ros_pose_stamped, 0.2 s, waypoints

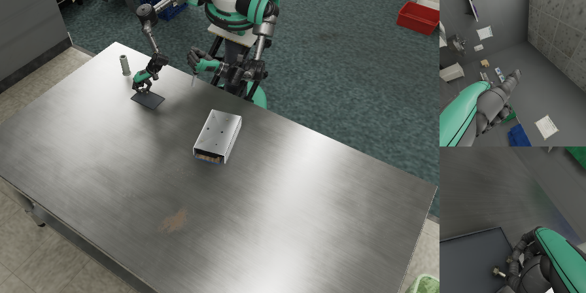R 608 -177 -1, 3 -3 -100, 59 -81 4, 0, tips 17 41 104, 19 55 106, 6 45 63, -10 43 56, -22 42 51. L 601 159 414, -23 -87 43, -97 19 -15, 0, tips 67 -94 80, 22 -41 74, 5 -40 74, -11 -37 71, -27 -39 71. Base. Camera 1612 971 1349, -53 -35 -77, -55 83 -1
right_pose: {position: {x: 0.6082, y: -0.1770, z: -0.0009}, orientation: {x: 0.951, y: 0.308, z: 0.011, w: 0.020}}
right_gripper: {position: 0.0000}
right_thumb: {thumb_x: 0.0174, thumb_y: 0.0407, thumb_z: 0.1038}
right_index: {index_x: 0.0194, index_y: 0.0550, index_z: 0.1061}
right_middle: {middle_x: 0.0065, middle_y: 0.0447, middle_z: 0.0628}
right_ring: {ring_x: -0.0100, ring_y: 0.0432, ring_z: 0.0558}
right_little: {little_x: -0.0218, little_y: 0.0416, little_z: 0.0508}
left_pose: {position: {x: 0.6015, y: 0.1588, z: 0.4136}, orientation: {x: 0.289, y: -0.449, z: 0.568, w: 0.626}}
left_gripper: {position: 0.0000}
left_thumb: {thumb_x: 0.0671, thumb_y: -0.0945, thumb_z: 0.0798}
left_index: {index_x: 0.0217, index_y: -0.0409, index_z: 0.0744}
left_middle: {middle_x: 0.0048, middle_y: -0.0395, middle_z: 0.0735}
left_ring: {ring_x: -0.0114, ring_y: -0.0369, ring_z: 0.0712}
left_little: {little_x: -0.0273, little_y: -0.0388, little_z: 0.0712}
base: {forward: 0.0000, left: 0.0000, turn_left: 0.000}

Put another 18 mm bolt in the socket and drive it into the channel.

right_pose: {position: {x: 0.6075, y: -0.1774, z: -0.0023}, orientation: {x: 0.951, y: 0.308, z: 0.008, w: 0.019}}
right_thumb: {thumb_x: 0.0211, thumb_y: 0.0518, thumb_z: 0.0997}
right_index: {index_x: 0.0219, index_y: 0.0410, index_z: 0.0962}
right_middle: {middle_x: 0.0065, middle_y: 0.0445, middle_z: 0.0626}
right_ring: {ring_x: -0.0102, ring_y: 0.0435, ring_z: 0.0556}
right_little: {little_x: -0.0214, little_y: 0.0416, little_z: 0.0508}
left_pose: {position: {x: 0.6020, y: 0.1583, z: 0.4137}, orientation: {x: 0.290, y: -0.450, z: 0.567, w: 0.626}}
left_thumb: {thumb_x: 0.0635, thumb_y: -0.0959, thumb_z: 0.0797}
left_index: {index_x: 0.0222, index_y: -0.0419, index_z: 0.0714}
left_middle: {middle_x: 0.0049, middle_y: -0.0407, middle_z: 0.0695}
left_ring: {ring_x: -0.0115, ring_y: -0.0383, ring_z: 0.0666}
left_little: {little_x: -0.0274, little_y: -0.0393, little_z: 0.0688}
